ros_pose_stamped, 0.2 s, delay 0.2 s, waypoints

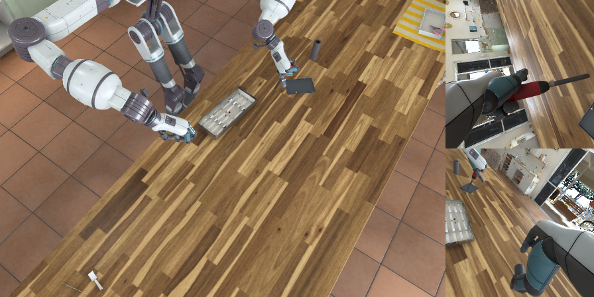R 559 -581 284, 1 0 -100, 86 51 0, 17, tips 25 32 133, 26 85 135, 9 55 93. L 748 56 232, 62 58 -53, -61 78 13, 0, tips 85 -117 98, 31 -41 84, 7 -42 71. Base. Camera 1125 -1093 1469, -30 42 -86, 82 58 0
right_pose: {position: {x: 0.5585, y: -0.5811, z: 0.2842}, orientation: {x: 0.497, y: 0.868, z: 0.001, w: 0.002}}
right_gripper: {position: 0.0173}
right_thumb: {thumb_x: 0.0245, thumb_y: 0.0320, thumb_z: 0.1330}
right_index: {index_x: 0.0258, index_y: 0.0847, index_z: 0.1348}
right_middle: {middle_x: 0.0087, middle_y: 0.0547, middle_z: 0.0926}
left_pose: {position: {x: 0.7476, y: 0.0561, z: 0.2322}, orientation: {x: -0.255, y: 0.837, z: 0.212, w: 0.435}}
left_gripper: {position: 0.0000}
left_thumb: {thumb_x: 0.0849, thumb_y: -0.1173, thumb_z: 0.0976}
left_index: {index_x: 0.0313, index_y: -0.0411, index_z: 0.0841}
left_middle: {middle_x: 0.0071, middle_y: -0.0423, middle_z: 0.0707}
base: {forward: 0.0000, left: 0.0000, turn_left: 0.000}

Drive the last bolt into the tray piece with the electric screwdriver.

right_pose: {position: {x: 0.5584, y: -0.5806, z: 0.2838}, orientation: {x: 0.497, y: 0.868, z: 0.001, w: 0.002}}
right_thumb: {thumb_x: 0.0245, thumb_y: 0.0318, thumb_z: 0.1330}
right_index: {index_x: 0.0258, index_y: 0.0848, index_z: 0.1349}
right_middle: {middle_x: 0.0088, middle_y: 0.0539, middle_z: 0.0929}
left_pose: {position: {x: 0.7659, y: 0.1492, z: 0.2301}, orientation: {x: -0.398, y: 0.744, z: 0.242, w: 0.479}}
left_thumb: {thumb_x: 0.0829, thumb_y: -0.1173, thumb_z: 0.0989}
left_index: {index_x: 0.0317, index_y: -0.0423, index_z: 0.0792}
left_middle: {middle_x: 0.0068, middle_y: -0.0470, middle_z: 0.0698}
base: {forward: -0.0002, left: -0.0002, turn_left: 0.000}
